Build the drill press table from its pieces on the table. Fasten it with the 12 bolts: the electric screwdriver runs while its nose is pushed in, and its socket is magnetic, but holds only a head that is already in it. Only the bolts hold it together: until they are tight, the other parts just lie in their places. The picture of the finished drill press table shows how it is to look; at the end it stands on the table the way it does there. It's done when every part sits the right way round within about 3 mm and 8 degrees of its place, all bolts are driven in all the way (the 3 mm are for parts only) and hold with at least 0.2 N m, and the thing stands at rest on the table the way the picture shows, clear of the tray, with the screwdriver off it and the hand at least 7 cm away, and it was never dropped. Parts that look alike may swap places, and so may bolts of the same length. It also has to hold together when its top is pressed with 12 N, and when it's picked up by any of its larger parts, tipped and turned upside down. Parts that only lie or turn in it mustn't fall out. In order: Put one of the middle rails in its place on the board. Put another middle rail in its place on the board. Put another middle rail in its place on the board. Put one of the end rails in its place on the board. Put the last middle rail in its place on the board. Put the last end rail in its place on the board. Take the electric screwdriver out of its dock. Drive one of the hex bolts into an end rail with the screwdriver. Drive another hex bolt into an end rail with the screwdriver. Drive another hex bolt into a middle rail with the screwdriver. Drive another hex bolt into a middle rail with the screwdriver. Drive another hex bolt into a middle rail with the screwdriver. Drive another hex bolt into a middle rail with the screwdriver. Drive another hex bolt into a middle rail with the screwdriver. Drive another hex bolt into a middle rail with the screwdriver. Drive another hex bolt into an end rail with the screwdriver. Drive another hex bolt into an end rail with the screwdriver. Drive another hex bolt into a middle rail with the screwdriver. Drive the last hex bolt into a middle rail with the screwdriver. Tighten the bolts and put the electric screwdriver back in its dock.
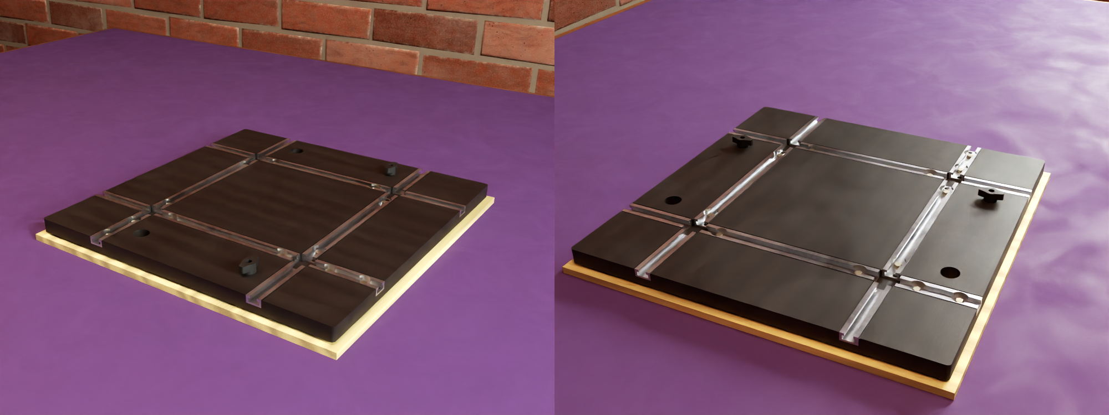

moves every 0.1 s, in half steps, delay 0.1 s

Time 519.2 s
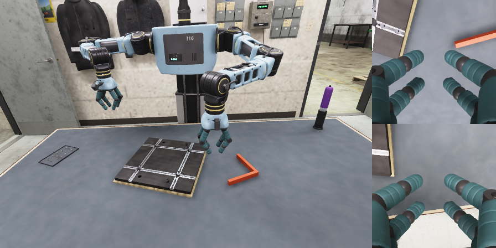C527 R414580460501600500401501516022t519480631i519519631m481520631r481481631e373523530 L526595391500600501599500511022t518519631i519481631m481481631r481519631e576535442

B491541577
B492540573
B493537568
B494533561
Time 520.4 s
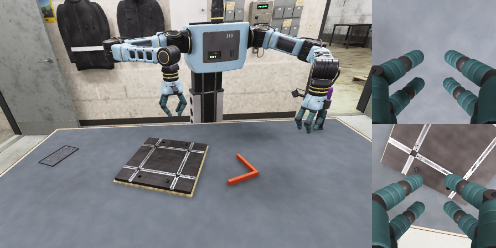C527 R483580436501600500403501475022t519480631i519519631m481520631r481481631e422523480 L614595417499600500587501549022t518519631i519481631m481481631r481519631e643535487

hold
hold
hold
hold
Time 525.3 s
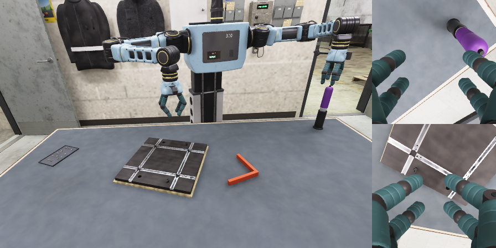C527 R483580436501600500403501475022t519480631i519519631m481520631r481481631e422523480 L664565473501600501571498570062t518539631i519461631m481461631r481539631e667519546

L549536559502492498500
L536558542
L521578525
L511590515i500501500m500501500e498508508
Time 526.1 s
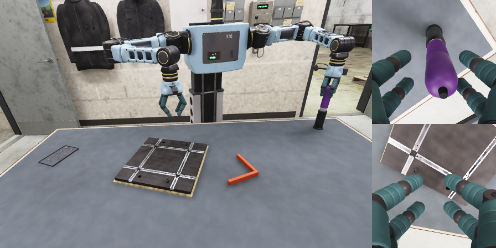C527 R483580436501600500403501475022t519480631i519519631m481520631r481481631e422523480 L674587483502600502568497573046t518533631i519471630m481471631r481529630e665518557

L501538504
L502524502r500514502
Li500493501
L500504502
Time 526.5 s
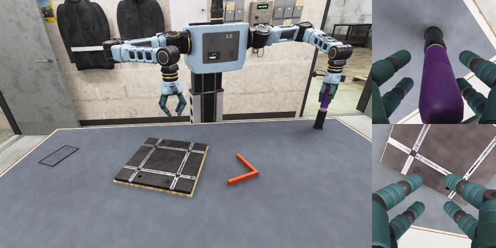C527 R483580436501600500403501475022t519480631i519519631m481520631r481481631e422523480 L674593484502600502568497573053t518536631i519466631m481466631r481534631e665519556

hold
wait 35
Lt500495500i500505500m500505500r500495500
L501502506496498501500
L502504509493498503500t500495500i500505500r500495500
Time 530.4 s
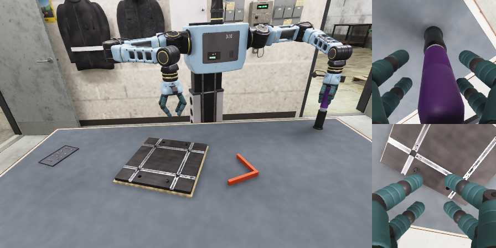C527 R483580436501600500403501475022t519480631i519519631m481520631r481481631e422523480 L674594484502600502568497573051t518534631i519466631m481466631r481534631e665519556

L504506509t500497499i500505499m500505499r500495499
L503506505t500492498i500513497m500513497r500487497
L502508502t500499500i500501500m500501500r500499500
L500508500t500502501m500497501r500503501
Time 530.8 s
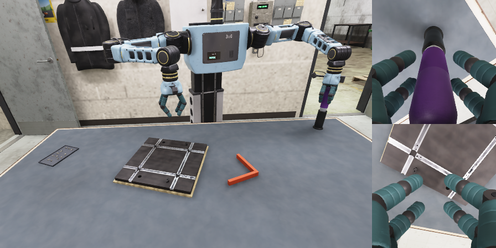C527 R483580436501600500403501475022t519480631i519519631m481520631r481481631e422523480 L675595485501600499567500574036t518527630i519475630m481475630r481525630e664518557

L498508500
L498508502
L498508502i500498500r500501500
L500510502
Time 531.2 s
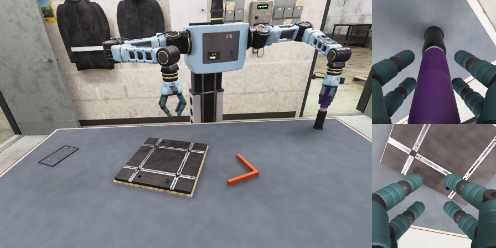C527 R483580436501600500403501475022t519480631i519519631m481520631r481481631e422523480 L675597484501600499567500574043t518530631i519471631m481470631r481530631e665518557

L500510502
hold
L500498502
hold
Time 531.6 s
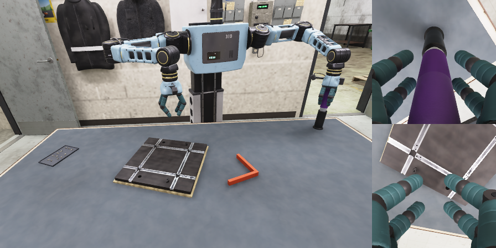C527 R483580436501600500403501475022t519480631i519519631m481520631r481481631e422523480 L675597484501600499567500574044t518530631i519470631m481470631r481530631e665518556

hold
hold
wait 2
Lt500495500i500505500m500505500r500495500
hold
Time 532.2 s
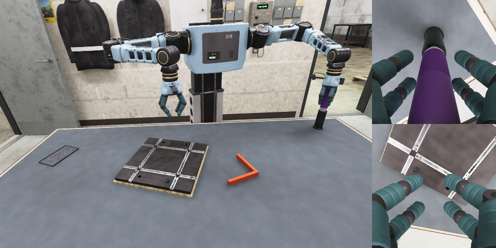C527 R483580436501600500403501475022t519480631i519519631m481520631r481481631e422523480 L675597484501600499567500574044t518530631i519470631m481470631r481530631e665518557

Lt500495500m500505500r500495500
Lt500494500i500505500m500505500r500495500
Li500505500m500505500r500495500
Lt500498500i500501500m500502500r500499500
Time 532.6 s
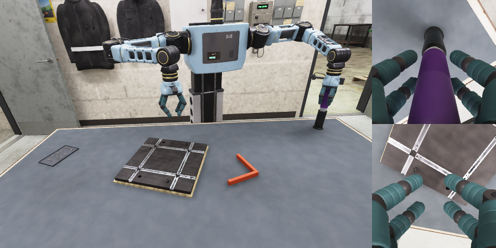C527 R483580436501600500403501475022t519480631i519519631m481520631r481481631e422523480 L675597484501600499567500574033t518524631i519475631m481476631r481524631e665518557

Lt500494498i500508498m500509498r500492498
Lt500499500i500502500m500501500r500499500
Lt500497500i500504500m500504500r500496500
Lt500501500i500499500m500500501r500501500
Lt500495498i500507498m500508498r500493498
Lt500489497i500515495m500516494r500484495
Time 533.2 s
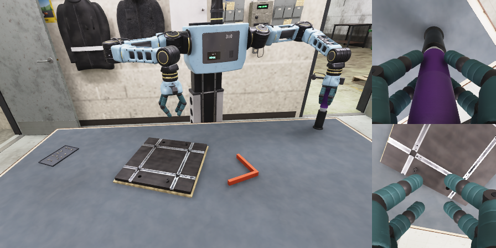C527 R483580436501600500403501475022t519480631i519519631m481520631r481481631e422523480 L675597484501600499567500574021t518519631i519481630m481482631r481519631e665518557

Lt500485495i500522491m500523490r500477491
Lt500490496i500515494m500516493r500486494
Lt500490495i500515493m500516492r500486493
Lt500490496m500515493r500486494
Lt500489496i500517493m500517492r500484493
Li500517492
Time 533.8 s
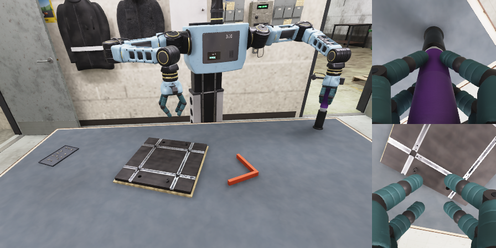C527 R483580436501600500403501475022t519480631i519519631m481520631r481481631e422523480 L675597484501600499567500574011t519514629i519486629m481488629r481512629e665518557

Lm500517491r500484492
Lt499489495
hold
hold
hold
Lm500517492
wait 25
Lr501484492
Li501518492r501484492
Lm501516492r501484492
Lm501516492r501484492
Rt500496501i500504501m500504501r500496501 Li501517492m501516492r501484492
Rt500483504i500517504m500517504r500483504 Li501517492m501516492r501484492
Rt500468503i500533503m500533503r500467503 Li501517492m501516492r501484492
Rt500465500i500540499m500539499r500461499 Li501517492m501516492r501484492
Rt500470496i500532496m500532496r500468496 Li501517492m501516492r501484492
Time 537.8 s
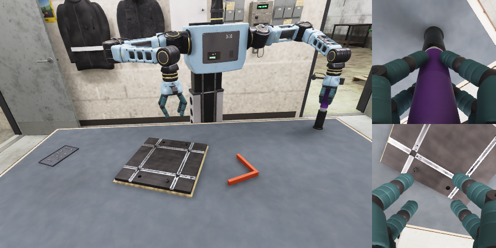C527 R483580436501600500403501475054t519464635i519534635m481534635r481466635e422523480 L675597484501600499567500574011t519514629i519486629m481488629r481512629e665518557

Rr500481496 Li501517492m501516492r501484492
Li501517492m501516492r501484492
Li501517492m501516492r501484492
Li501518492m501516492r501484492
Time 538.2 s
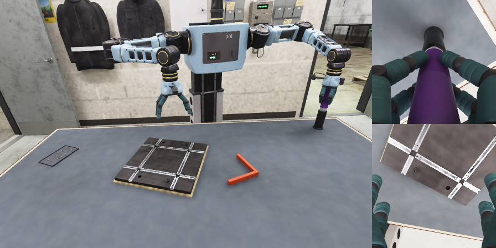C527 R483580436501600500403501475112t519434631i519564631m481565631r481435631e422523480 L675597484501600499567500574011t519514629i519486629m481488629r481512629e665518557

Li501518492m501516492r501484492
Li501517492m501516492r501484492
Li501517492m501516492r501484492
Li501518492m501516492r501484492
Li501518492m501516492r501484492
Li501518492m501516493r501484492
Li501517492m501516493r501484492
Li501517492m501516493r501484492
Li501518492m501516492r501484492
Li501518492m501516492r501484492
Li501518492m501516492r501484492
Li501518492m501516492r501484492
Li501518492m501516492r501484492
Li501518492m501516493r501484492
Li501518492m501516493r501484492
Li501518492m501516493r501484492
Li501518491m501516492r501484492
Li501518491m501516492r501484492
Li501518492m501516492r501484492
Li501518492m501516493r501484493
Li501518492m501516493r501484492
Li501518492m501516493r501484492
Li501518491m501516492r501484492
Li501518491m501516492r501484492
Li501518491m501516492r501484492
Li501518492m501516493r501484492
Li501518492m501516493r501484492
Li501518492m501516493r501484492
Li501518491m501516492r501484492
Li501518491m501516492r501484492
Li501518491m501516492r501484492
Li501518492m501516493r501484492
Li501518492m501516493r501484492
Li501518492m501516493r501484492
Li501518492m501516493r501484493
Li501518491m501516492r501484492
L498492502i501518491m501516492r501484492
L498484502i501518491m501516492r501484492
L499468504i501518491m501516492r501484492
L499452504i501518492m501516493r501484493
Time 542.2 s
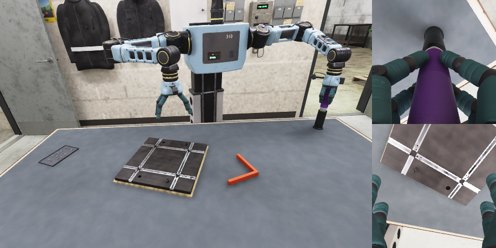C527 R483580436501600500403501475112t519434631i519565631m481566631r481434631e422523480 L675596484501600499567500574011t519514629i519487629m481488630r481512629e665518557

L498432502i501518492m501516493r501484493
L496420499i501518491m501516492r501484492
L496414499i501518491m501516492r501484492
L498412502i501518491m501516492r501484492
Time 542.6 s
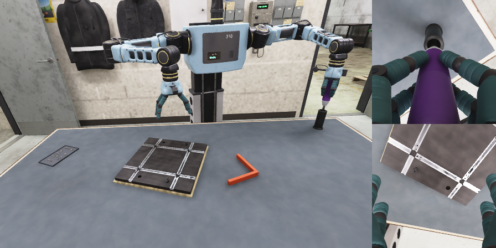C527 R483580436501600500403501475112t519434631i519565631m481566631r481434631e422523480 L675585484501600499567500574011t519514629i519487629m481488630r481512629e664517559

L498412502i501518491m502516492r501484492
L500414502i501518492m502516493r501484492
L498422500i501518492m502516493r502484492
L498432500i502518492m502516493r502484492
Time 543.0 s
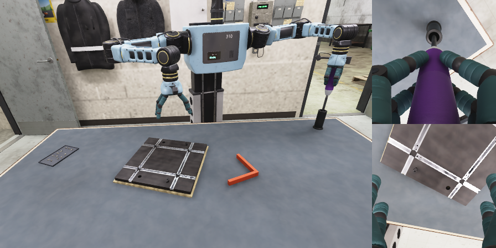C527 R483580436501600500403501475112t519434631i519565631m481566631r481434631e422523480 L675571484501600499567500574011t519514629i519487629m481488630r481512629e663516560

L498448500i502518491m502516492r502484492
L498462502i502518491m502516492r502484492
L498478502i502518491m502516492r502484492
Li502518491m502515492r502484492
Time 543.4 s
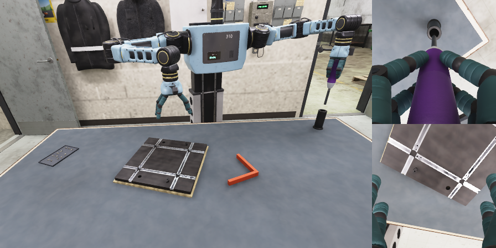C527 R483580436501600500403501475112t519434631i519565631m481566631r481434631e422523480 L675563484501600499567500574011t519514629i519487629m481488630r481512629e664516559

Li502518491m502515492r502484492
Li502518491m502515493r502484492
Li502518491m502515493r502484492
Li502518491m502515493r502484492
Li502518491m502515493r502484492
Li502518491m502515493r502484492
Li502518491m502515493r502484492
Li502518491m502515493r502484492
Li502518491m502515493r502484492 B500497499
Li502518491m502515493r502484492 B499491497
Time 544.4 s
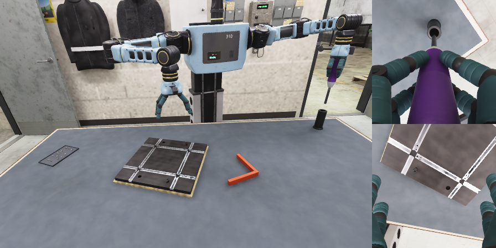C527 R483580436501600500403501475112t519434631i519565631m481566631r481434631e422523480 L675563484501600499567500574011t519514629i519487629m481488630r481512629e664516559

Li502518491m502515493r502484492 B497483495
Li502518491m502515493r502484492 B496475492
Li502518491m502515493r502484492 B495467489
Li502518491m502515493r502484492 B494460487
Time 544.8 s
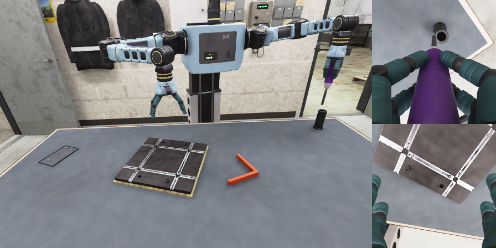C527 R475580436501600500403501476112t519434631i519565631m481566631r481434631e414523482 L668563481500600499568500573011t519514629i519487629m481488630r481512629e657516557

Li502518491m502515493r502484492 B493453486
Li502518491m502515493r502484492 B493447484
Li502518491m502515493r502484492 B492442482
Li502518491m502515493r502484492 B490438480
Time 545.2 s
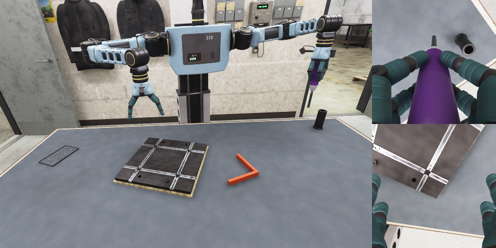C527 R450580437501600500402501481112t519434631i519565631m481566631r481434631e391523485 L645563474500600499572500570011t519514629i519487629m481488630r481512629e638516550

Li502518491m502515493r502484492 B490435479
Li502518491m502515493r502484492 B490433478
Li502518491m502515493r502484492 B489432478
Li502518491m502515493r502484492 B489431478
